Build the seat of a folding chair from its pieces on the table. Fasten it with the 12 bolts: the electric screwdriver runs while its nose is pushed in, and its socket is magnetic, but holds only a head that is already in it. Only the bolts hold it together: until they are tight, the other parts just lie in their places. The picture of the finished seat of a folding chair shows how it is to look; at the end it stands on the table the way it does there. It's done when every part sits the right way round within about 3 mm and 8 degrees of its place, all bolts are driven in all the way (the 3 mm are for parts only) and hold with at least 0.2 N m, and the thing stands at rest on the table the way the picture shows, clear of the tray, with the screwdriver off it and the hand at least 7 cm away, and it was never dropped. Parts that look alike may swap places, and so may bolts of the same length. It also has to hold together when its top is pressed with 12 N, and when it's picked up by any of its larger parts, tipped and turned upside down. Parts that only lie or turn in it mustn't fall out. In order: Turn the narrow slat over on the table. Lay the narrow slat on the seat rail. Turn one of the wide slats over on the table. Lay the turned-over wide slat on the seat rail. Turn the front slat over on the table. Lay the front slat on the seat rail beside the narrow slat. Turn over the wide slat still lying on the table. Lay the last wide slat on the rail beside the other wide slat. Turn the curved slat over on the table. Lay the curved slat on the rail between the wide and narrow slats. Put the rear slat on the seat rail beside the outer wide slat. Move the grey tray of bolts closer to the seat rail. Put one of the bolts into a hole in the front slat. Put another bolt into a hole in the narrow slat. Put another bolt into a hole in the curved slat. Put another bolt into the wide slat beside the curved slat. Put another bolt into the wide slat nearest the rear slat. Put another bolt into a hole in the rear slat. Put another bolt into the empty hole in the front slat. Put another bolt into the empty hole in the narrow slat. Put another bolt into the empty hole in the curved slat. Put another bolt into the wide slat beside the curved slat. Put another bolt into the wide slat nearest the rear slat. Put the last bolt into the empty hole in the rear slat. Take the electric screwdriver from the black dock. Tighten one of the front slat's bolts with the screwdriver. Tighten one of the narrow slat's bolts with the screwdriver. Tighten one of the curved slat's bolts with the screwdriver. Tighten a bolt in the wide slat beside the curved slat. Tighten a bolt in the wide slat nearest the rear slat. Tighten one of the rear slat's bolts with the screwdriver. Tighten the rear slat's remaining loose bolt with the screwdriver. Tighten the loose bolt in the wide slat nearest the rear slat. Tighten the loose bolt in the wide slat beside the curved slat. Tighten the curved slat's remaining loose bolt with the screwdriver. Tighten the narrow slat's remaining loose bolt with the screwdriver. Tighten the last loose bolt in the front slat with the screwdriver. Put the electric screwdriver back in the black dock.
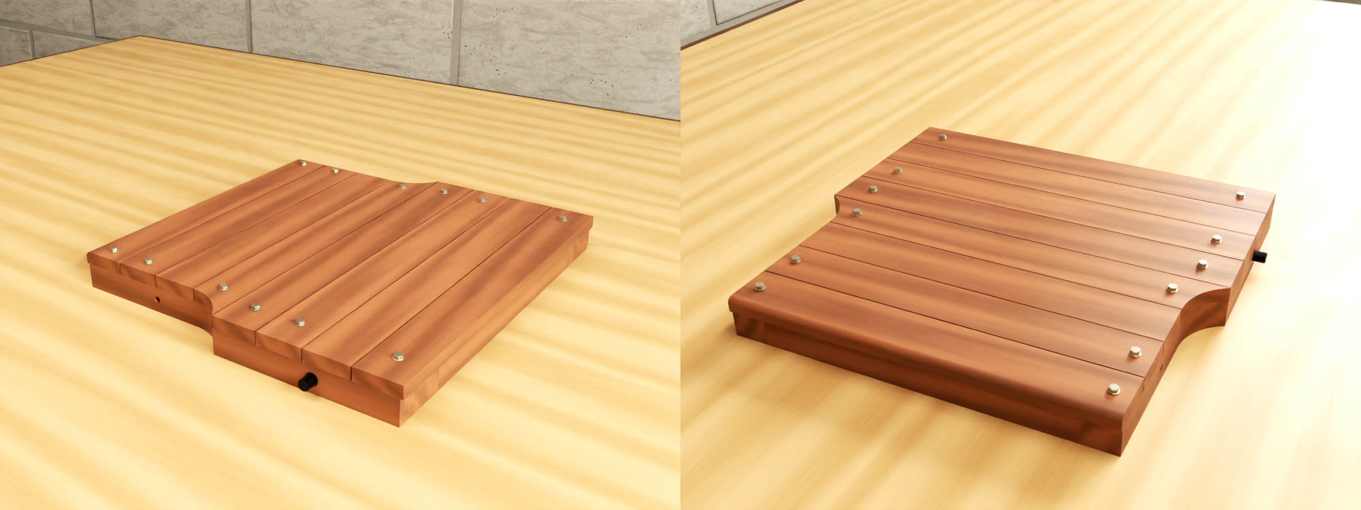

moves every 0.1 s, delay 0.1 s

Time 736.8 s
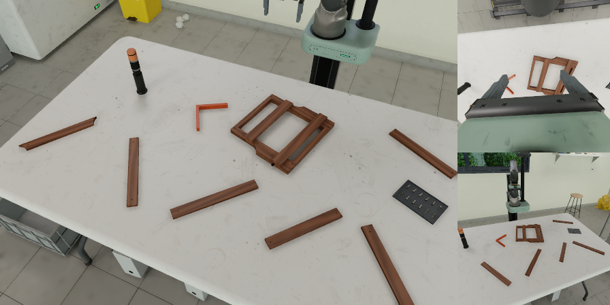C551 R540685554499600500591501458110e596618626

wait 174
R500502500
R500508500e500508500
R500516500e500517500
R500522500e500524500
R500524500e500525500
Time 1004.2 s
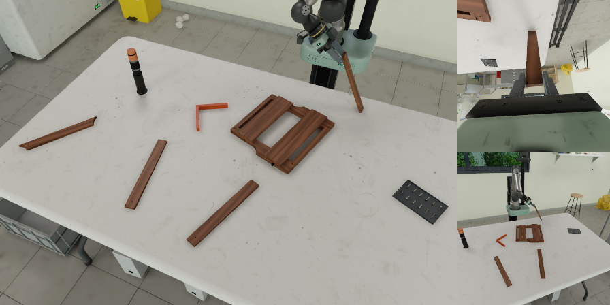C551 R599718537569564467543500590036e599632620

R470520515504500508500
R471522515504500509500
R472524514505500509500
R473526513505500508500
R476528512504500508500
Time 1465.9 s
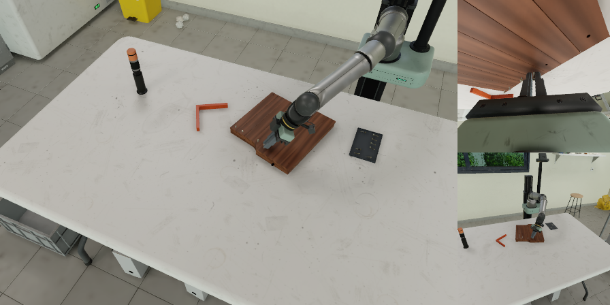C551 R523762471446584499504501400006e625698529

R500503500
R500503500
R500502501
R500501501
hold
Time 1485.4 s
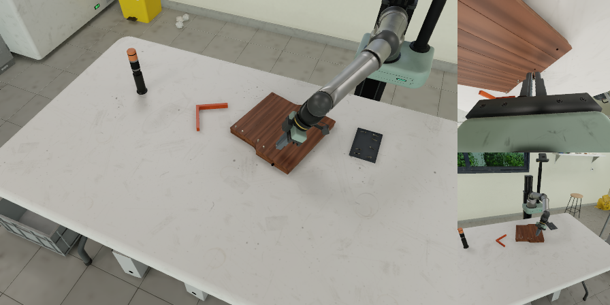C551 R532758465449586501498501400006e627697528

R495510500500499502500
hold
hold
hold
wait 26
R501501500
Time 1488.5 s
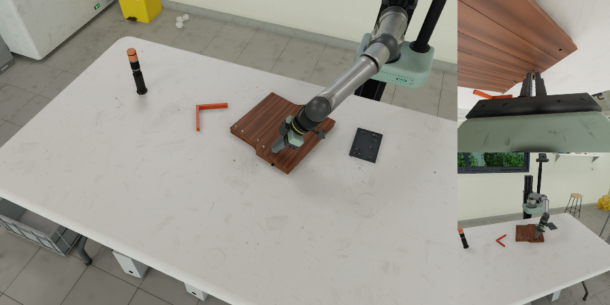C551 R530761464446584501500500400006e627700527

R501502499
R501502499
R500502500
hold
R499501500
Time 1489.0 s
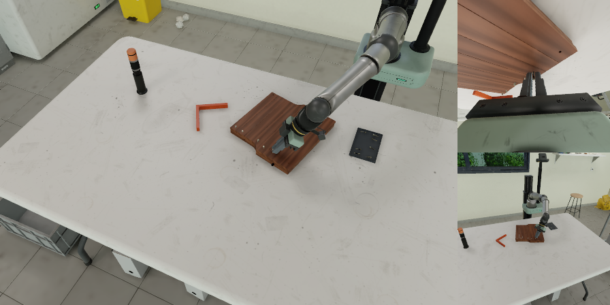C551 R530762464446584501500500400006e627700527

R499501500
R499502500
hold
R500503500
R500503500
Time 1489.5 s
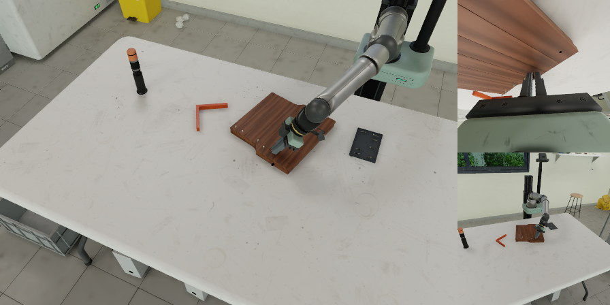C551 R530762464446584501500500400006e627701527

R501504500
hold
hold
hold
hold
R500500500
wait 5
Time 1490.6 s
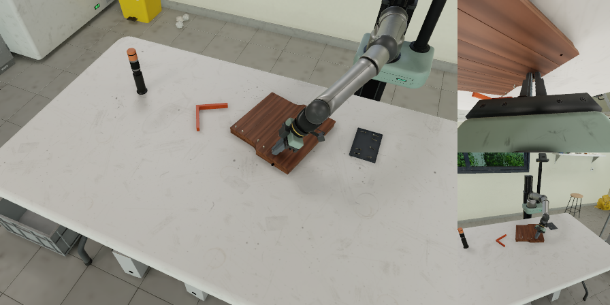C551 R530764464446584501500500400006e627701527

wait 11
R500500500500500500514
R500500500500500500506
hold
hold
hold
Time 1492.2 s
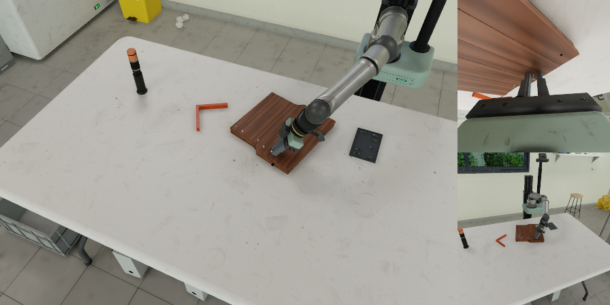C551 R530764464446584501500500400012e627701527

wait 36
R500499500
R500494499
R502490499500501499500
R510489501500502495500
R520489503499504490500
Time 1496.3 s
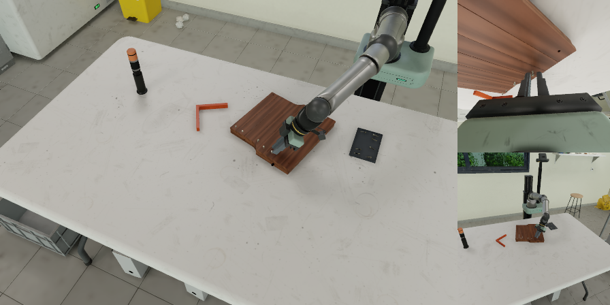C551 R531761464447585501499501400012e627701527

R529488505499506486500
R534490506499507484500
R535492507498507483500
R536494507498506482500e504485504
R537495507498506482500
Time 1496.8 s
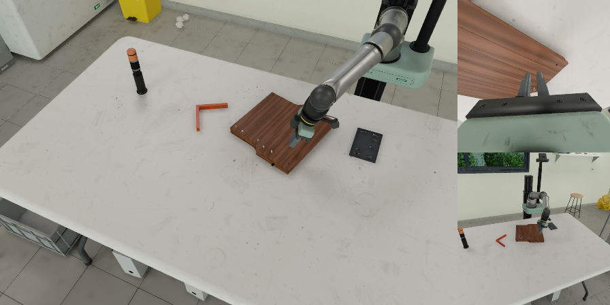C551 R548755467472596503487500401012e628692530

R538497505497507483500
R537498506497507483500
R537500505497507482500
R536501505496507482500
R536501506495507483500
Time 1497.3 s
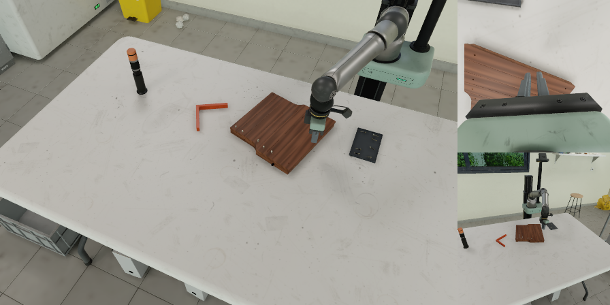C551 R568755470505600499475500403012e631683533

R535501506495507484500
R535502505495507484500
R535503505494507483500
R536504505494507483500
R535505505493507484500
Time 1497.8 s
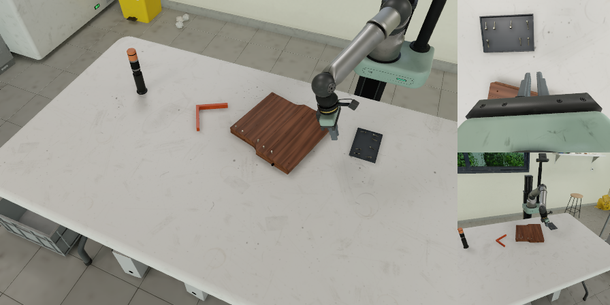C551 R588756474534593486462500407012e632672538

R535507505493506484500
R534508505492506484500
R534510503492507485500
R534512503492507485500
R531512503492506486500e497499504
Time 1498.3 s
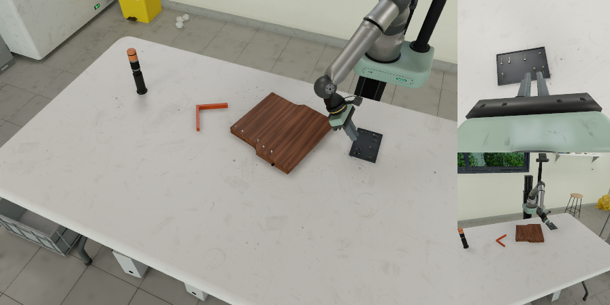C551 R606760476555578470452500412012e632666544

R523510502494505490500
R516506501496503493500
R507503501
hold
hold
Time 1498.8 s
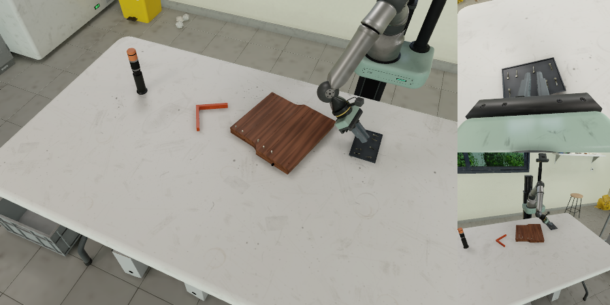C551 R617765477564565459445501416012e630665546

hold
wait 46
R503503498
R508509495
R510512493
R509511493
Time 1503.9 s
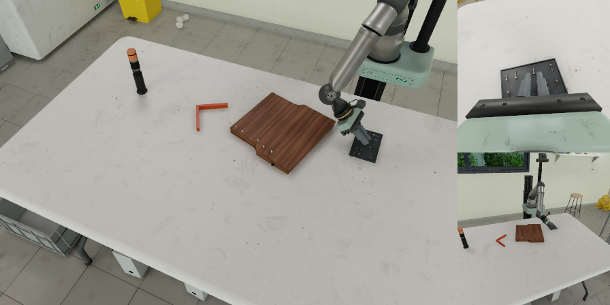C551 R619767476564565459445501416012e630666545

R508508495
R507507496
R504506497
hold
hold
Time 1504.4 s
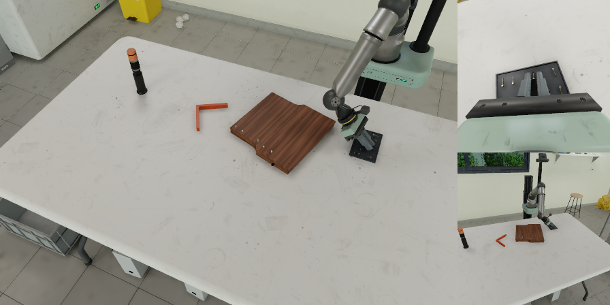C551 R623771473564565459445501416012e631669542

R501501500500500500488
hold
hold
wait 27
R500498500
R500494500
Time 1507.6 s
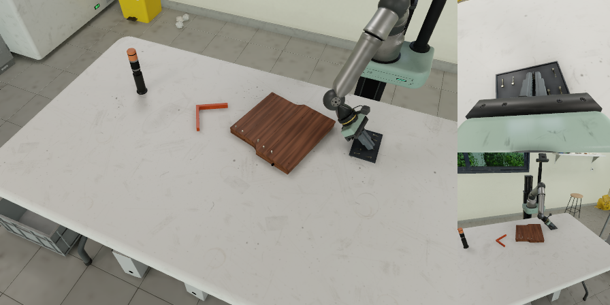C551 R623771473564565459445501416006e631668542

R495490499502498503500
R488490497504496506500
R480491495505494510500
R475492495507492513500
R472493494508492514500
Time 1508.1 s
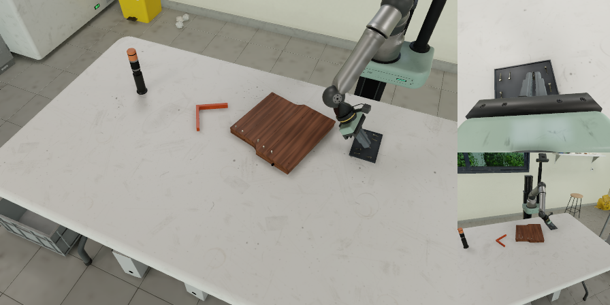C551 R616766472559574467451500413006e633668542

R471495493507492514500
R470495493506491514500
R471495493506491515500
R471496493506492516500
R469497494505492516500
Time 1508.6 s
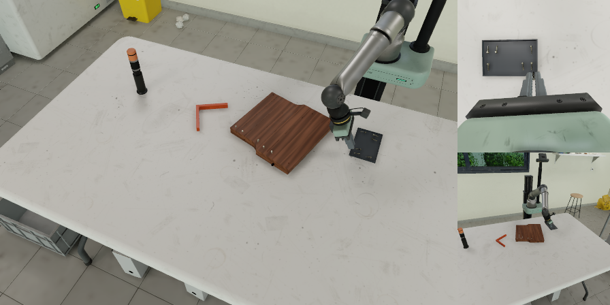C551 R600763468540591486467500406006e635673537

R469496493504491515500
R469496493504491515500
R469496493504492516500
R469497492503492516500
R470497492502491516500
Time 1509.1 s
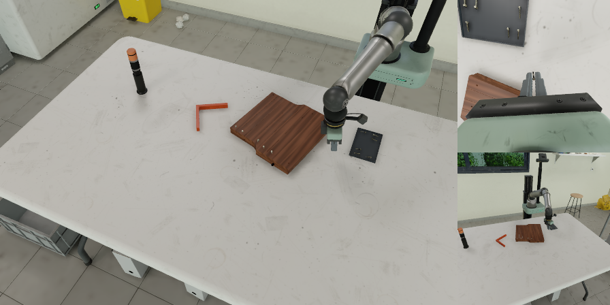C551 R582760464513599498482501402006e634682532

R471498493502491516500
R470496493501492517500
R469497492501492517500
R470496491501491516500
R469497490500491516500
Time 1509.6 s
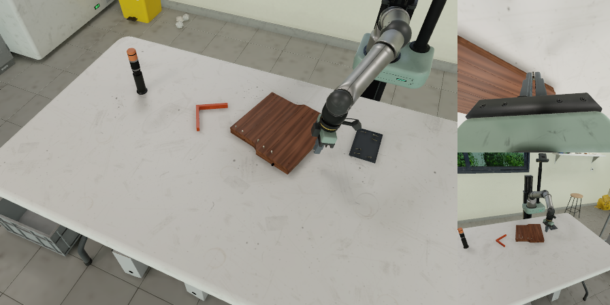C551 R567759460485599501497500400006e635688528

R469497490499492516500
R470499491498492516500
R470500491498491517500
R470500491498491516500
R478505493498494512500
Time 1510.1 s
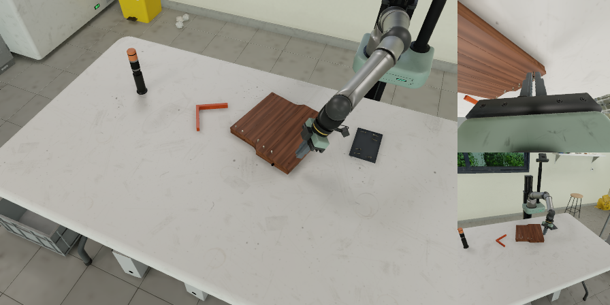C551 R549757454454588493516500401006e635693526

R488509496499497507500
R496508498
hold
hold
hold
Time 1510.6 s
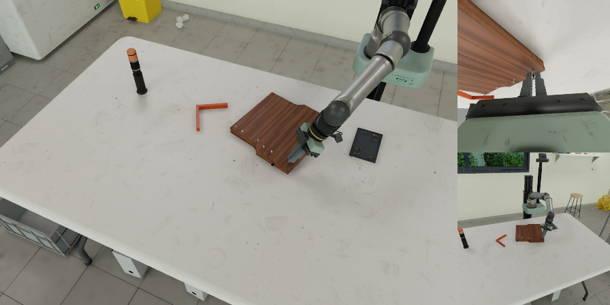C551 R544760452446584490520501402006e636696525

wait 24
R501501500
R501503500
R501503500
R500503500
R500502500
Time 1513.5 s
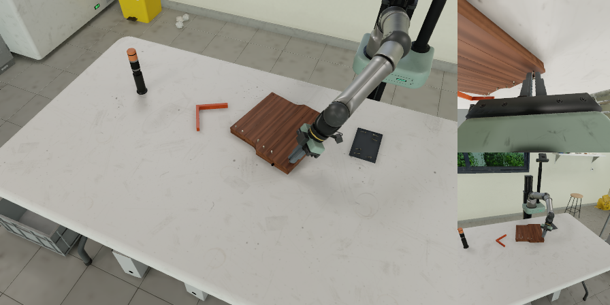C551 R544761452447584490520501402006e636696525

R499502500
hold
R499501499
hold
R499502500
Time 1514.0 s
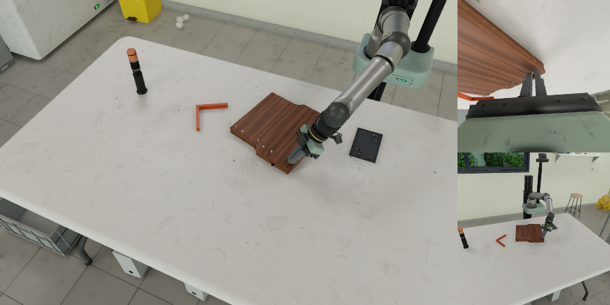C551 R544762452447584490520501402006e636696525

R500503500e504502498
R500504500
R501503500
hold
hold
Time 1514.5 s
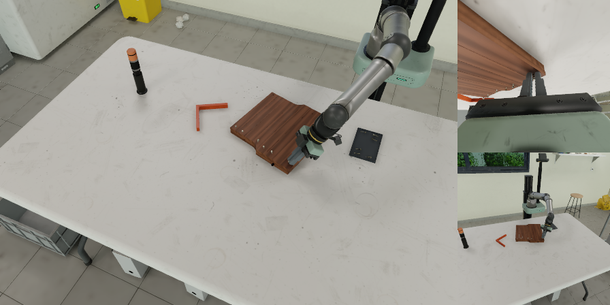C551 R544764452447584490520501402006e636697524

hold
hold
hold
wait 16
R500500500500500500515
R500500500500500500506
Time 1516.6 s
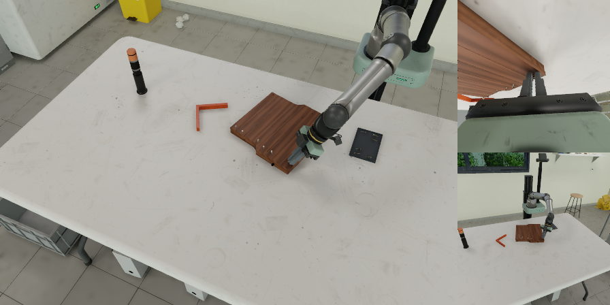C551 R544763452447584490520501402006e636697524

hold
hold
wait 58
R500499500
R500495500
R501491501
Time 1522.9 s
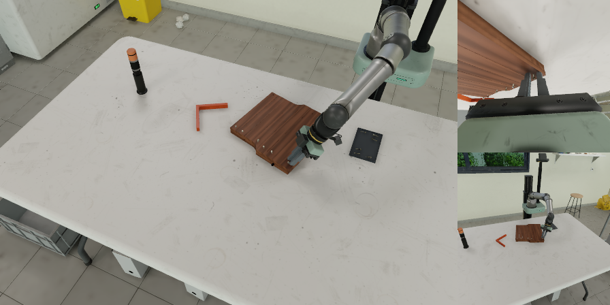C551 R544763452447584490520501402012e636697524

R507491504500502496500
R515493508501504492500
R522495512501506488500
R528498514502507485500
R529499515502508484500
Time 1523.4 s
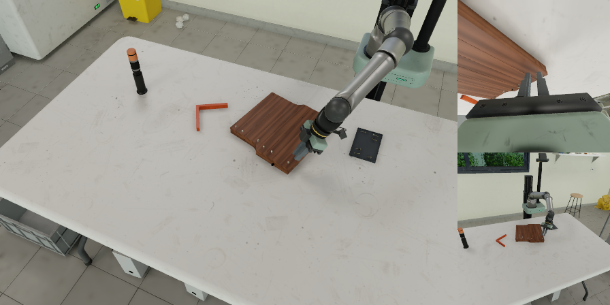C551 R549760455453588493516500401012e637692526

R530500513501508484500
R530500514501508484500
R530500514501508483500
R529500514500508483500
R529501514499508484500
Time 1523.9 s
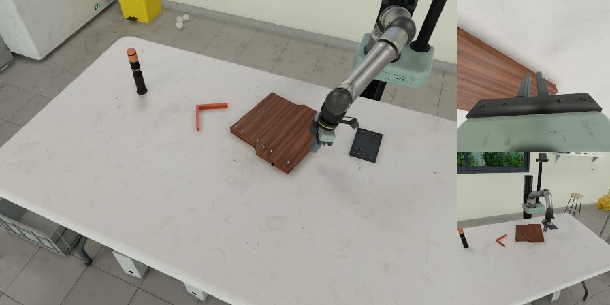C551 R566759463484599500499500400012e637684529

R531501514499508484500
R531501514499508484500
R529502514498508484500
R528503513497508484500
R528503512497508484500
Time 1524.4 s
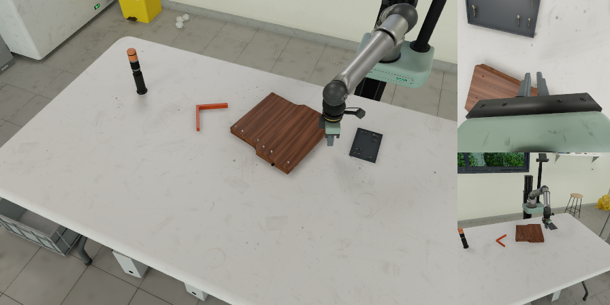C551 R581760471510599499485500401012e637675534

R529502512497508484500
R528501512496508485500e499488511
R529502512495508485500
R530503512495508484500
R528502512495508485500
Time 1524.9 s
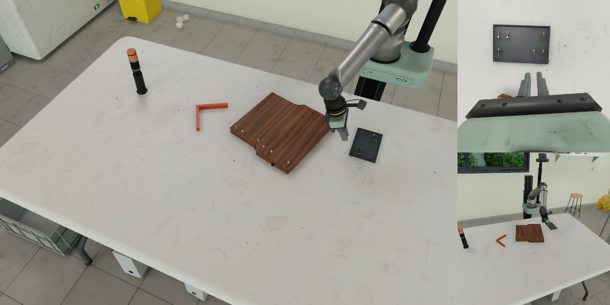C551 R599762478540591487469500405012e636668541

R527503512494508485500
R527505512493508485500
R526505511493508486500
R525504509494507487500
R519503507495505490500
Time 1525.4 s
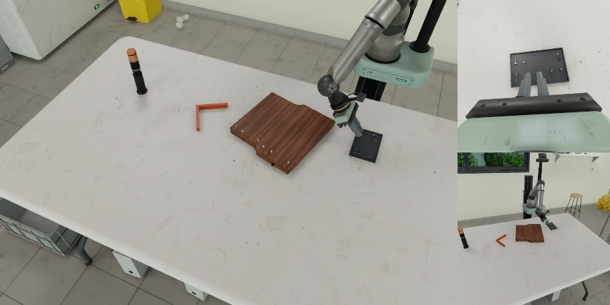C551 R613764484559575471456500410012e633662547

R512503506497504493500
R506501503
R502500501499500499500
hold
hold
